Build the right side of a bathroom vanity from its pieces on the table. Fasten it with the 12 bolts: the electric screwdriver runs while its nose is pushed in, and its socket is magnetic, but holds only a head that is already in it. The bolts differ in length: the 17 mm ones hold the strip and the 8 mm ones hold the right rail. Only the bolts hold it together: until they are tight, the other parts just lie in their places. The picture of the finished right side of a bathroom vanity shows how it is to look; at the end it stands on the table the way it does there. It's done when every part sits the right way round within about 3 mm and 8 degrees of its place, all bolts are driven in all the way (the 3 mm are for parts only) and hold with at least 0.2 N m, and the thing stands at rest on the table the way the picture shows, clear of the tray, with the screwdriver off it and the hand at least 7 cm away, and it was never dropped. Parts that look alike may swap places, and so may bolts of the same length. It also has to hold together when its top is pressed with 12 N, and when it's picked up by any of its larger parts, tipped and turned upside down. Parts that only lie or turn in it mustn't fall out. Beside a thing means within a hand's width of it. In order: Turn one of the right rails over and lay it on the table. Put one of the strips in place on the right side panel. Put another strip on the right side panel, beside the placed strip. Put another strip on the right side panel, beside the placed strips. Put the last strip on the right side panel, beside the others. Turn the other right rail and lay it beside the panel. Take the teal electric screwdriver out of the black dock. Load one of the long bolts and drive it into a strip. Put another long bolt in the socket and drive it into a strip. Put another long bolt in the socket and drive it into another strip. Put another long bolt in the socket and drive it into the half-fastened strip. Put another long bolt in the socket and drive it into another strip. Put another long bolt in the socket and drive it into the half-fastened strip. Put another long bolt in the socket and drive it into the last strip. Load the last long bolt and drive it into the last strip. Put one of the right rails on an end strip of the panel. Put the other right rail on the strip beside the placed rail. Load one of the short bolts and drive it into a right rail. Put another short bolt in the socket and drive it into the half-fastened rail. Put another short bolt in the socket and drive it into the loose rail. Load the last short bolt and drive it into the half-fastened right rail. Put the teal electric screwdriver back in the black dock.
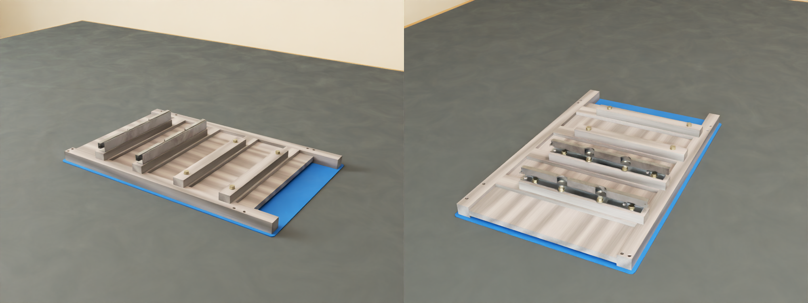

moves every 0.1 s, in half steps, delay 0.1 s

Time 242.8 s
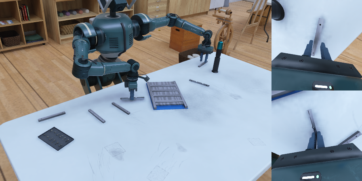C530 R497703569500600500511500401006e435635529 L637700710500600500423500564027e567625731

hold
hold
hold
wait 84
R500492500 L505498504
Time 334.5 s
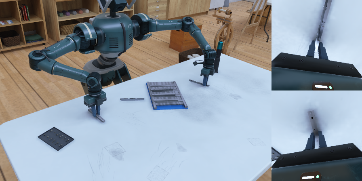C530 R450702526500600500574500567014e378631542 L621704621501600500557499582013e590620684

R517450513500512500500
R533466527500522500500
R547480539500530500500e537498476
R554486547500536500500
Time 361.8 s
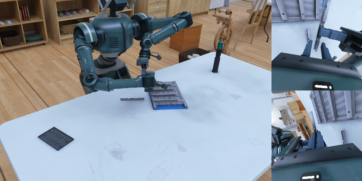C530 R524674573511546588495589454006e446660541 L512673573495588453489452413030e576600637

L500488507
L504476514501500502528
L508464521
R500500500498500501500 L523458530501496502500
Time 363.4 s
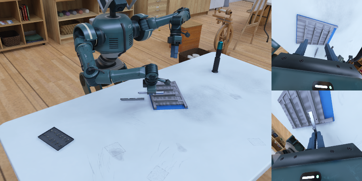C530 R524683553506588548502548412006e448648536 L562651612497595468515469406058e585607699

R502524457463494501500 L591482562511486503500e483524550
R502528457463492501500 L590484560511486503500
R499532456464492503500 L588484561510486501500
R500540458467494504500 L589486563512486500500
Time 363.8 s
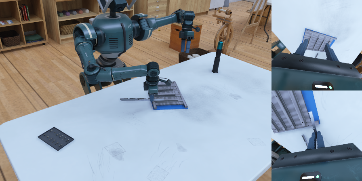C530 R524689544503597523507522403006e449645535 L581647625497597474525476406058e581614711

R502550461469494502500 L591484562512484500500
R500550469475496501500 L589484563512484500500
R500542481484498500500 L589486563512486500500
R499530491491498501500 L590488565512486500500
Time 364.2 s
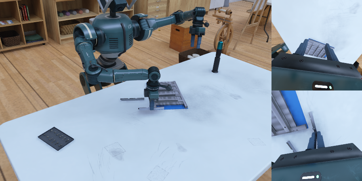C530 R525699536501600502510502400006e450645535 L599643638498598481536483408058e579618716

R499518498 L591490566512484500500
R500506500 L593490565512484500500
R500502500 L592492564511486498500
L591494562511486498500e506480487
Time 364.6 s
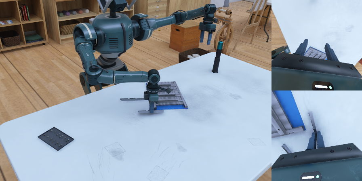C530 R525702536500600500511500401006e450647536 L618641652498599488545490411058e579618716

L591494562511484498500
L591492562511484498500
L591496562511486498500
L583496557511488498500
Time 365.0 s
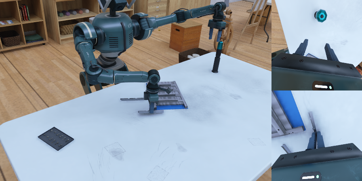C530 R525702536500600500511500401006e450646536 L637640665499600494554496416058e581614712

L568496547510488497500
L550494533507490496500e509474464
L530496519505496497500
L515496510503498498500
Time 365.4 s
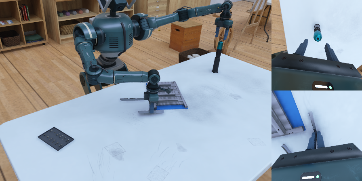C530 R524703536500600500510500401006e450646536 L649640674500600499560499420058e584609704

hold
hold
R500500500
hold
hold
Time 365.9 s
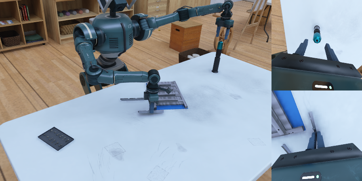C530 R524702536500600500510500401006e450647536 L650639675500600500561500420058e584608702

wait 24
R500504500 L500506500
R501508502 L500516500
R501510502 L500540500500502500500
R500508500 L502562499500504500500
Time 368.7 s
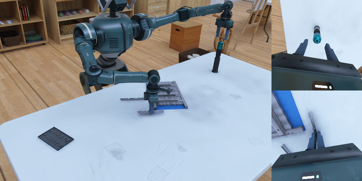C530 R525703536500600500510500401006e450647536 L650641675500600500561500421058e584608702

R500506500 L499576498500504500500
L496578498500504500500
L497568499500504500500
L500554500
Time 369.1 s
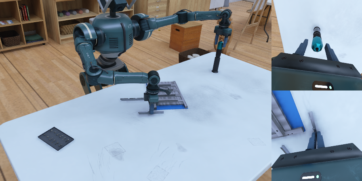C530 R525704536501600500510500401006e450647536 L650656675500600501558500419058e584614707

L502534499
L502518499
L502508499
L500502500500502500500
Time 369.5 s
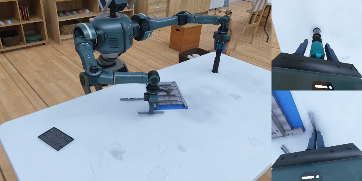C530 R525704536501600500510500401006e450647536 L650664675500600501557500418058e583617708

hold
L501500502500500500460
L501500502500500500460
L500500500500500500460
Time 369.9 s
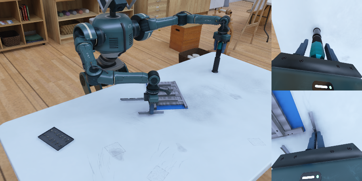C530 R525704536501600500510500401006e450647536 L650664675500600501557500418052e583617708

L499500498500500500460
L500500500500500500466
L500500500
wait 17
R500502500501500502514
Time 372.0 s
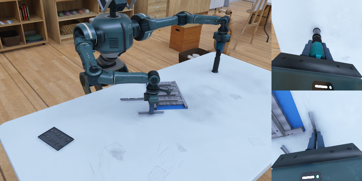C530 R525704536501600500510500401006e450647536 L650664675500600501557500418033e583617708

R500502500501500502509
R500500500500500500500
hold
hold
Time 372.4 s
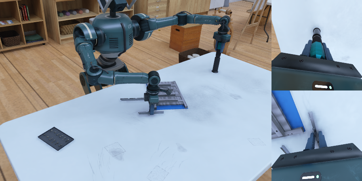C530 R525704536500600500510500401015e450647536 L650664675500600501557500418033e583617708

R500492500 L500496500
R499478498 L500488500
R497458499 L499466498
R498442501 L501440497
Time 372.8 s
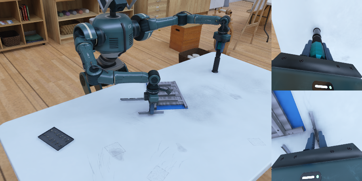C530 R525701536500600500510500401015e449645535 L651663675500600501557501418033e584616707

R498442501 L501418497
R499454498 L501406497
R499474498 L502404499e503458475
Re502496499 L502408499
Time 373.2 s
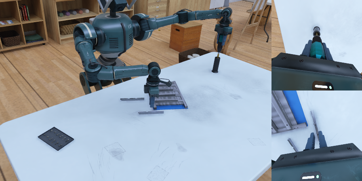C530 R524691536500600500510500401015e449642534 L651648675500600500557500418033e584612704

R500500500 L500428500e500464472
L497456499
L499474498
hold
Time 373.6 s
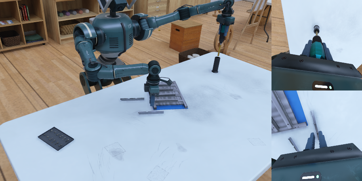C530 R524690536500600500510500401015e450640534 L651633674500600500557500418033e585605699

hold
hold
hold
hold
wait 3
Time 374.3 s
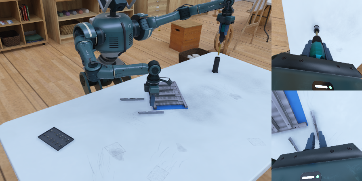C530 R524690536500600500510500401015e450641534 L651632674500600501557500418033e585604698

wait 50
L498490501
L498480501
L498466501
L498454501
L500456500
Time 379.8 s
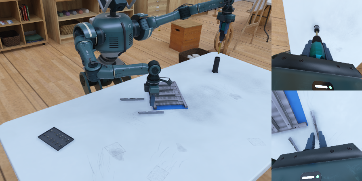C530 R524690536500600500510500401015e450641534 L651629675500600500557500418033e585602697

L500466500
L500482500
hold
hold
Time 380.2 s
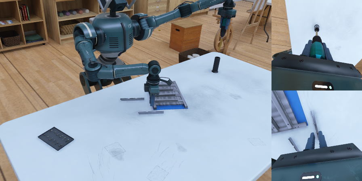C530 R524690536500600500510500401015e450641534 L651622675500600500557500418033e585598692

hold
L498496501
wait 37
R493498497500498500500 L495498496
R484498493 L487498489
R464494482500494500500 L467496476
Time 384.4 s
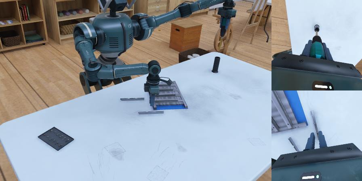C530 R523690535500600500511500401015e448640534 L650622674500600501557501418033e584599694

R439488472500488500500 L441496456e486508555
R418484461500484500500 L422496444e482502555
R408486455500482500500 L414498435
R404488453500482500494 L414498435e488504526
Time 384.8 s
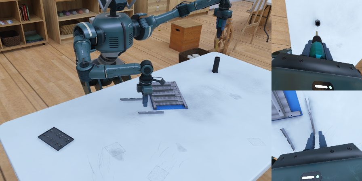C530 R512687530500600500518500402015e438639531 L640622666501600501557500418033e582600702

R405488450500482500500 L415496437498502501500
R403488448501482502500 L413494438
R403488451501482502500 L414496435e497490499
R403490451500482500500 L413496433
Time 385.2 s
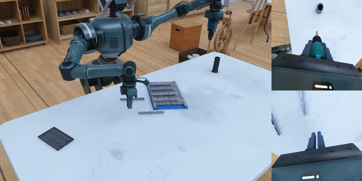C530 R492685519501600500532500405007e418637529 L622622653501600500556499417033e581601707

R401494452500482500500 L410496433
R401496452500482500500 L411498434501502502500
R402496454501482502500 L415498437e500472477
R402496454501484502500 L417498436
